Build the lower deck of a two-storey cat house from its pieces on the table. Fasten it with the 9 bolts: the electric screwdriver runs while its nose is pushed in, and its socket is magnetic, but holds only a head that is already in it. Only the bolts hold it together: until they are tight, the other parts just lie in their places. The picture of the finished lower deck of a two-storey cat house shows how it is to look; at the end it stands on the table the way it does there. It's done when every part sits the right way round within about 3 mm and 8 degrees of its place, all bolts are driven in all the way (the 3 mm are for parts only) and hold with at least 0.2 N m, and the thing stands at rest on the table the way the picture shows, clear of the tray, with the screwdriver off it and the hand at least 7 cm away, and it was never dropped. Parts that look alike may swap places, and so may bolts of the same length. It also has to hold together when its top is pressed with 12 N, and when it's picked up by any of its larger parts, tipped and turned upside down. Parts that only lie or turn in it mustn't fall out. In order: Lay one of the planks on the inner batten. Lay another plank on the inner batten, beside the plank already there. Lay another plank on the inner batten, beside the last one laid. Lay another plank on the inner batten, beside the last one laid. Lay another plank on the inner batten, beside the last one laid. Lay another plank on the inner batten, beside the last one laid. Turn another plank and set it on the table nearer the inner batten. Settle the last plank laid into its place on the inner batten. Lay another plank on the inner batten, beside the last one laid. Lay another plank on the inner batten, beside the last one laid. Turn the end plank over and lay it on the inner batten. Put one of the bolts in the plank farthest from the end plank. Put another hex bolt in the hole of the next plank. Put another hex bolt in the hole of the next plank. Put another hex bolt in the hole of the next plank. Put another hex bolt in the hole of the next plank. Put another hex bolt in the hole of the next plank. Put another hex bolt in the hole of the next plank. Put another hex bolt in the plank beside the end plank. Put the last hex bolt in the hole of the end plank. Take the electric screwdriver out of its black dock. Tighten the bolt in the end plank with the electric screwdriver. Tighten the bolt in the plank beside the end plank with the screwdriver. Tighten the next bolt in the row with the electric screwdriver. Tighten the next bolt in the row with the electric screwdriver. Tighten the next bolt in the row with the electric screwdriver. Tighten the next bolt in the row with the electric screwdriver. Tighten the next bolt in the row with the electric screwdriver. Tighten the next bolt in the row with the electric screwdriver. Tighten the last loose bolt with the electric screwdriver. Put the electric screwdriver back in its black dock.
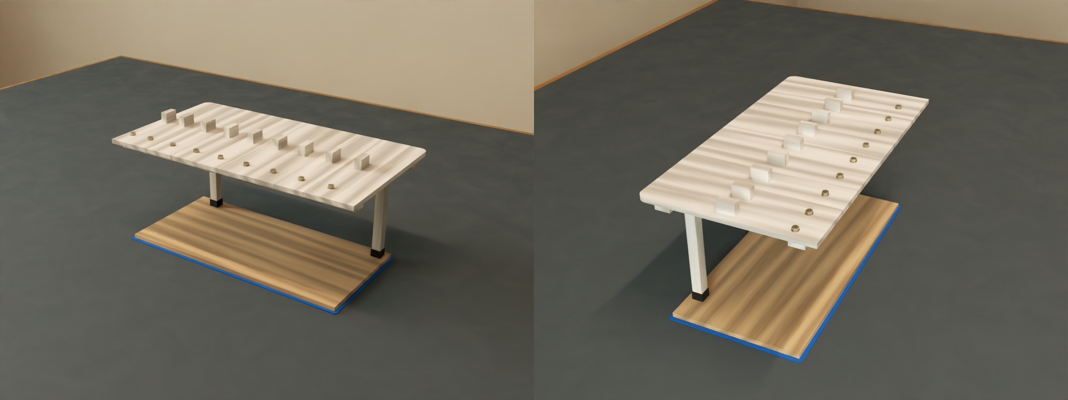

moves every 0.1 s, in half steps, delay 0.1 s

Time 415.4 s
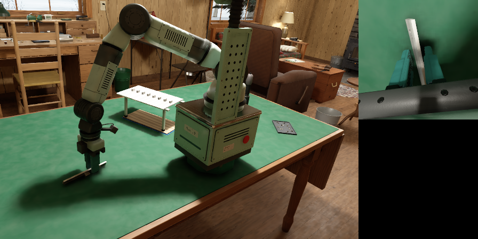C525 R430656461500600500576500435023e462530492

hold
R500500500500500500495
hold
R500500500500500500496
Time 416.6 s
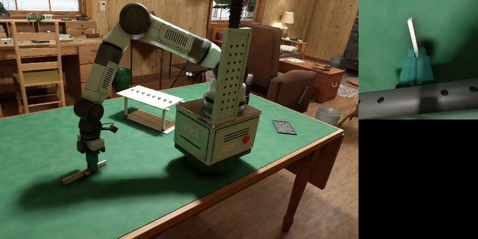C525 R430656461500600500576500435004e462529492

R500496500498500499505
hold
R500502500500500500500
hold
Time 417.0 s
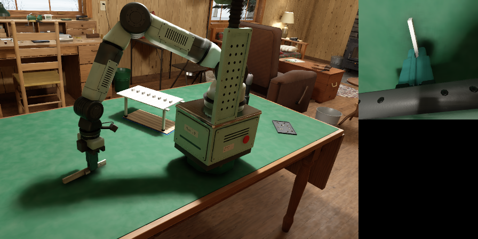C525 R430655461501600499576499435004e463529493

hold
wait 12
R500500500498500499490
R500500500494500494500
R499502502489500487500
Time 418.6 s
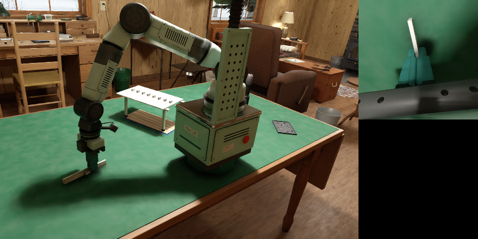C525 R430655461501600499576498435004e463529493

R499502502484500480500
R499502502479500477500
R497502501478500474500
R496502503476500473500
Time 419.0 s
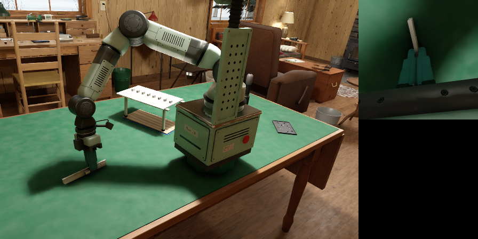C525 R430656461516598486574479437004e460537506

R497502501477500476500
R496502503479500477500
R497502501485500482500
R500502500491500491514
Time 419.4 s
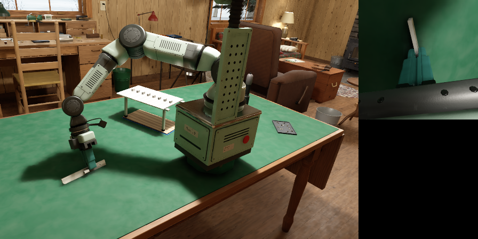C525 R429656462533590471568456442004e459550517

R500500500497500496506
hold
R500500500
hold
